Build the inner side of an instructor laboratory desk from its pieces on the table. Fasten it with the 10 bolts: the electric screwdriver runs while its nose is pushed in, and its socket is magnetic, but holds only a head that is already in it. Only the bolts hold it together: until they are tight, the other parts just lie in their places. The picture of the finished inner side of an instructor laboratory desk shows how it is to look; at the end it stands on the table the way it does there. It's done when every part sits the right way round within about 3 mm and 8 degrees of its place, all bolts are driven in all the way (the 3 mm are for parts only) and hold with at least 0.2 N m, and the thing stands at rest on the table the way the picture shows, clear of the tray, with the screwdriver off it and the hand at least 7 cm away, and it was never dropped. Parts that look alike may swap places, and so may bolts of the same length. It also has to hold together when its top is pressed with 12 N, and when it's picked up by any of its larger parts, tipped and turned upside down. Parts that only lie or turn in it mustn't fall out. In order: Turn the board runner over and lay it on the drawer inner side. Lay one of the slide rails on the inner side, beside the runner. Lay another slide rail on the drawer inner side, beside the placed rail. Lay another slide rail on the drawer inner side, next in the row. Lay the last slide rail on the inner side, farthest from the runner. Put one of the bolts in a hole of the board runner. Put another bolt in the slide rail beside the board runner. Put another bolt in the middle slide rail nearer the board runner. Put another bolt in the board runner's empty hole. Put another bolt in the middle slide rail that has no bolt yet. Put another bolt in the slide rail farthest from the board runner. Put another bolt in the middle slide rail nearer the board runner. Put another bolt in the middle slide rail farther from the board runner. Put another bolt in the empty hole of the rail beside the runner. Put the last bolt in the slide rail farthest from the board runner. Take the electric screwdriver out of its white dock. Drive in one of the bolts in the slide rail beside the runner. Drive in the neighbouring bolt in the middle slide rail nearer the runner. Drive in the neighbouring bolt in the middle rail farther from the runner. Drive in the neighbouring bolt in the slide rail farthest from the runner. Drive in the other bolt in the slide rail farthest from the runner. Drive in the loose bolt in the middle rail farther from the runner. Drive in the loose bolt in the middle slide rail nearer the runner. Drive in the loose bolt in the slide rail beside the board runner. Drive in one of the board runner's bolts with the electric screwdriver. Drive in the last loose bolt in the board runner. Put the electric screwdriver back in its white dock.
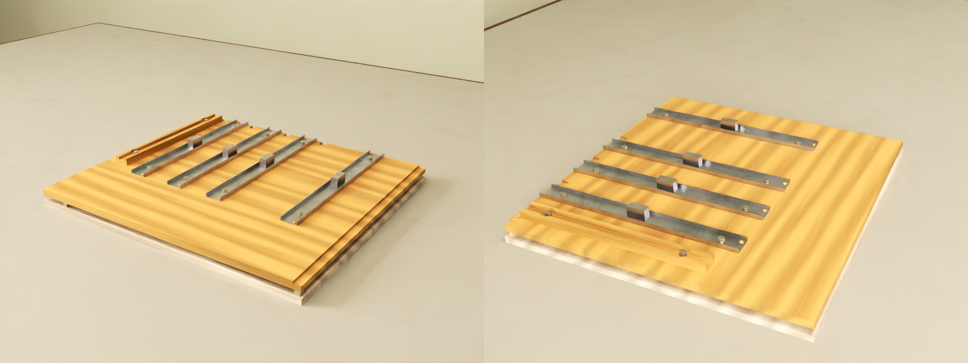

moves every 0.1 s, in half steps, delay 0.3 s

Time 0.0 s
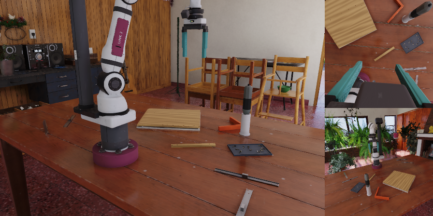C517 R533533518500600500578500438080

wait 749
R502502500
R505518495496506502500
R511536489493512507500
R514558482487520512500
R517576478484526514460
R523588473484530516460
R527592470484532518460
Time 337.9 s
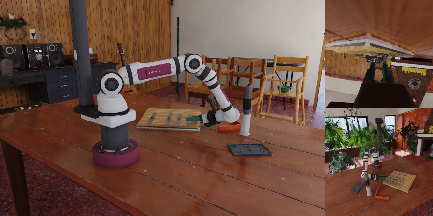C517 R532609548437532571426501433016

R543496438495464462500
R545498440497464462500
R545498442495464462500
R547498440495464462500
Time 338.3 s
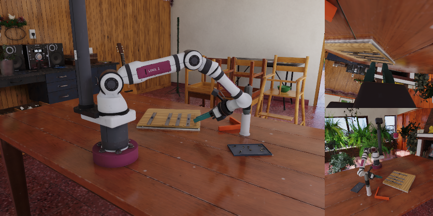C517 R540607536432552552446513417016

R547498440495466464500
R547500438496466466500
R546502436496466466500
R549504437495466464500
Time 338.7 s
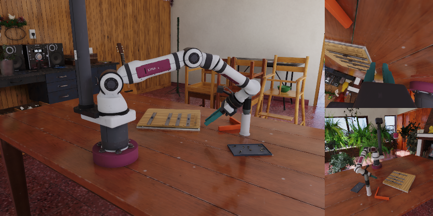C517 R549606523438571533474522406016

R549506437494466465500
R551508439493466463500
R551510439493466463500
R551510441495464462500
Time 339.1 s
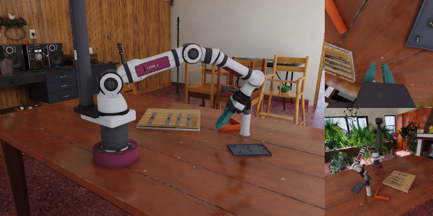C517 R559606510452586518503522403016

R549510443497464460500
R549510443499462460500
R550508445501462460500
R548508450503464463500
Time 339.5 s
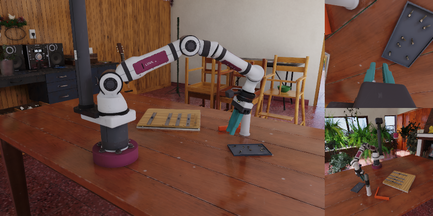C517 R570608497473596505532514406016

R545506454506466465500
R534512465505474475500
R518520480502486486500
R505518493
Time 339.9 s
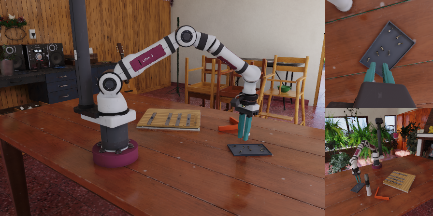C517 R580610486499600504558504419016

R500510498
hold
hold
hold
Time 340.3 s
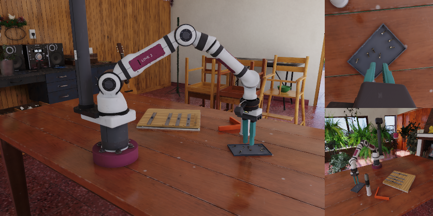C517 R583613483508600506566500425016

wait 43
R502502500500500500494
R504516503
R507532505500502500500
R507536505
R504532501
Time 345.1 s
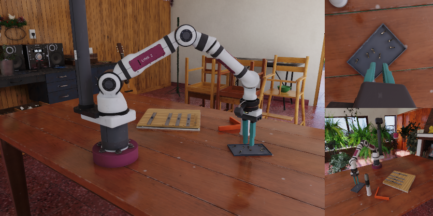C517 R584614483508600506566499424015

R502520502
R502510502
hold
hold
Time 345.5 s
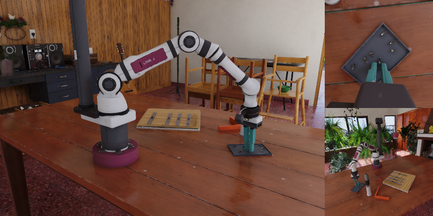C517 R585621483507600506565500424010

R500502500500500500490
hold
hold
hold
hold
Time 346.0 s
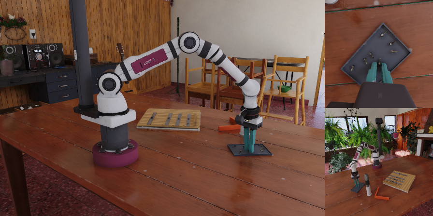C517 R585621484508600506565500424009

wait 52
R500494498
R498478498500502502500
R489464505499508506500
R470462520498516516500
R450470535497526527500
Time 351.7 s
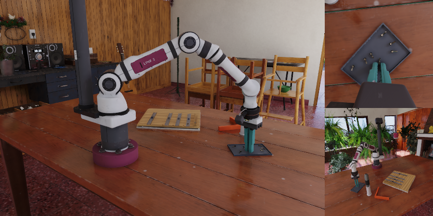C517 R585621484508600506565500424006

R433480545498534534500
R424486550499536538500
R422486554503536540500
R424486556505536540500
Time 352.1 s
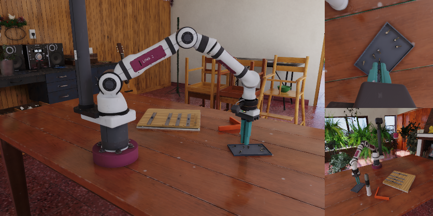C517 R579614487498600504555504417006

R424488556509536539500
R424490556511534539500
R426488556513532539500
R429488557515530536500
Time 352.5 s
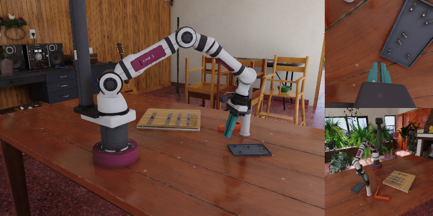C517 R563611498474596509529516406006

R429490559513528537500
R431490563509526537500
R438490566507524537500
R443492572505520540500
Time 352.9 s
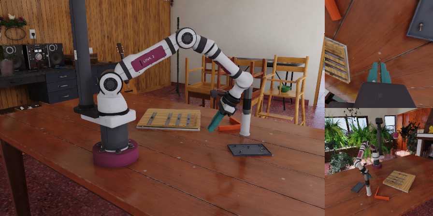C517 R548608510454585525500528404006

R445496575502518544500
R446498579500518546500
R447498579498518549500
R451498579498518549500
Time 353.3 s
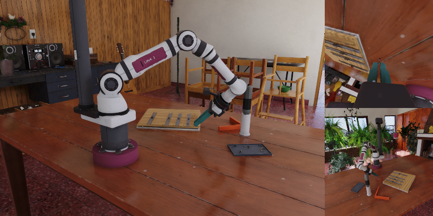C517 R534606524438569537476529407006

R455496578500520548500
R462500567501518540500
R476512547502514528500
R487522528502510518500
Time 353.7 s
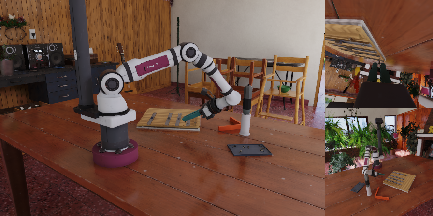C517 R523606541423546544457515411006

R496526515
R499524506501502504500
hold
hold
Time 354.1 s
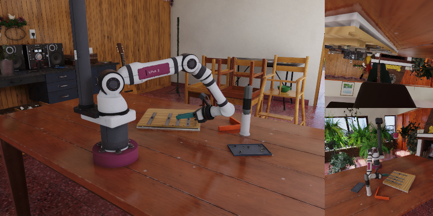C517 R518608551419528552447504416006

hold
hold
hold
hold
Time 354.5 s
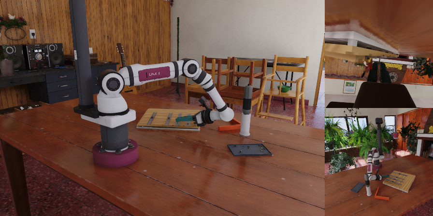C517 R517611552419526553446503416006

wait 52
R500502502
R500506502
R498508500
R498508500
R500506500
hold
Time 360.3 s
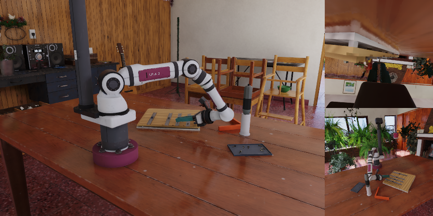C517 R517612552419526553446503416006

hold
R500500500
hold
hold
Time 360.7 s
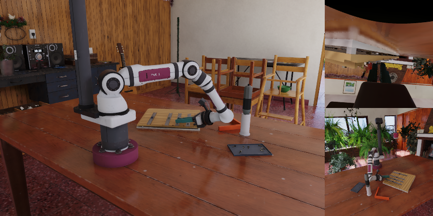C517 R517613552419526553446503416006

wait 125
R500506500
R500510500
R500508500
R500504498500500500514
R500502498500500500510
hold
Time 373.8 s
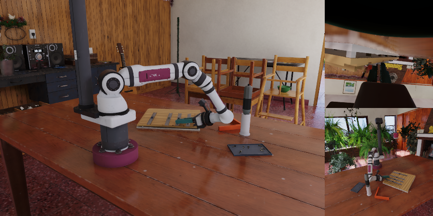C517 R517614552419526553446503416006

hold
hold
R502486500500502498500
R504472499499504496500
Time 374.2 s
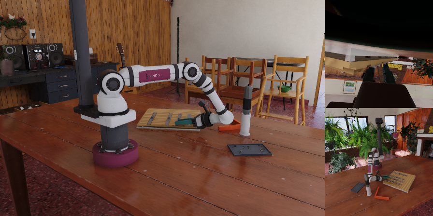C517 R517614552419526553446504416016

R517470488493512491500
R533480472488524485500
R548492462481532480500
R555502455477538479500
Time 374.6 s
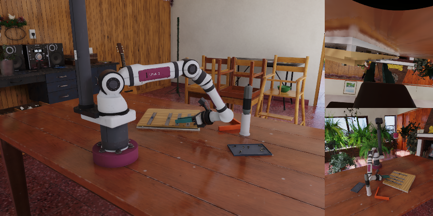C517 R517612552420527554445504417016

R558504450473540477500
R558504448471542477500
R560504446469542482500
R559504442468542484500
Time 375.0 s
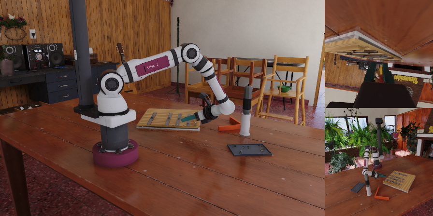C517 R527609545439544566428503431016

R555502443466540486500
R554502445466540488500
R555504443465540490500
R557504440463542493500
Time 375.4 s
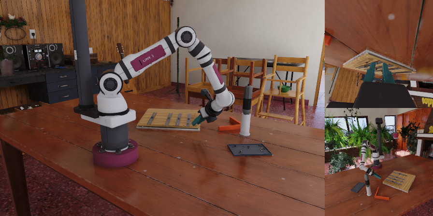C517 R539610533469566568410502457016

R557504440463542495500
R557504438464540499500
R553502439462540501500
R551500441462542503500
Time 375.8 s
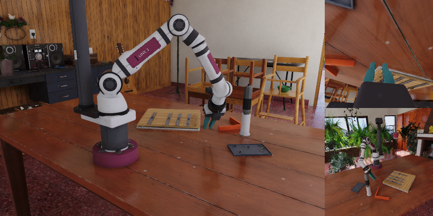C517 R549611522490581558402501481016

R551500441465542506500
R551502437465542508500
R548502435463542513500
R544502436464542515500
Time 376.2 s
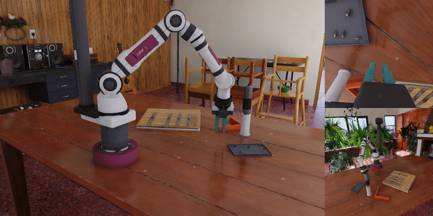C517 R562611507506595532401500516016

R541500438468540514500
R535500443471536514500
R525510461479524511500
R514520480489512507500
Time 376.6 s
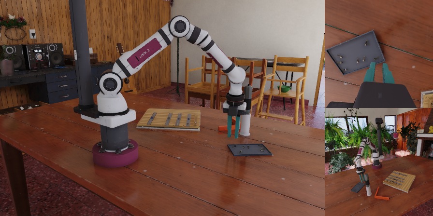C517 R572611494502600507411499545016

R507518493494504503500
hold
R500502500
hold
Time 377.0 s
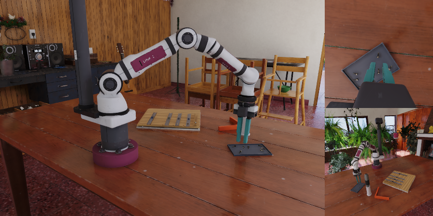C517 R577613485494600493421499561016

hold
hold
hold
hold
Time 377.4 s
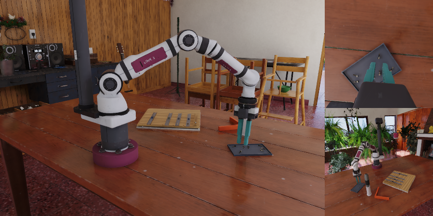C517 R578614485494599492421500562016

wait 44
R499510496500502500494
R497526490500504500500
R495534491500506500500
R498530496
R500522498
R500514498
hold
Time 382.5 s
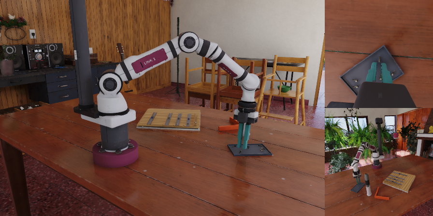C517 R577618484494599492423500564010

hold
R500506498500500500490
hold
hold
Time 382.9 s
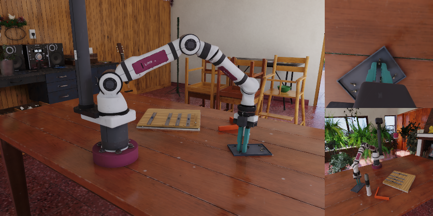C517 R577621483494600492423500564010

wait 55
R498494500
R497476504502500502500
R489462526512494502500
R480464551525488507500
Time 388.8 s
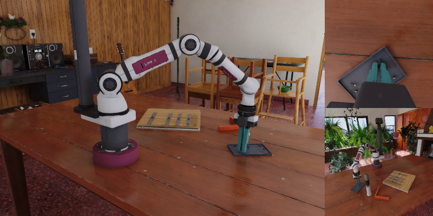C517 R577621483494600492423500564006

R473474576537484509500
R472484594547482508500
R471490602553480507500
R469492605555480505500
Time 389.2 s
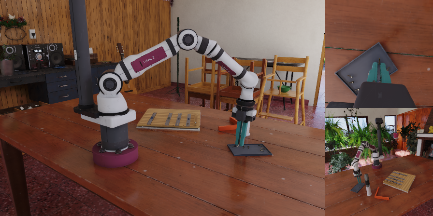C517 R575615489492600501421493560006

R467492607557482501500
R465490609556484499500
R463488609556488497500
R464486611558490493500
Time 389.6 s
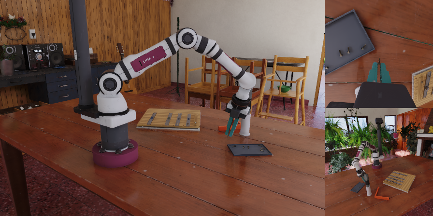C517 R569613509485593533414471542006

R466486613555492489500
R466488613553494487500
R468488611548498484500
R468486611544502480500
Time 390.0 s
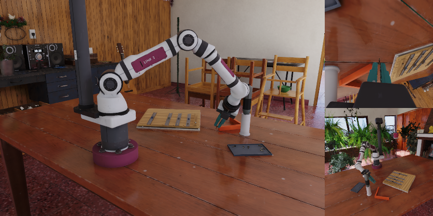C517 R561611532482574565410461520006

R467486609539504475500
R465488605535504471500
R466488599528506468500
R468490597524506467500
